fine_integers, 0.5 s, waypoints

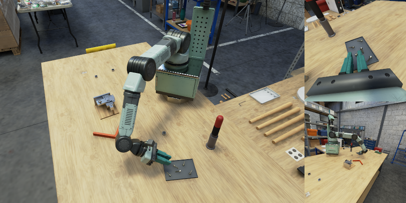R 539 82 52, -19 86 -47, 98 22 0, 16. Camera 1030 166 841, -71 -24 -66, -32 95 1
53945,8199,5228,-13536,-16909,-8177,1642

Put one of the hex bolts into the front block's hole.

53513,10165,5305,-16071,-15246,-9708,1642
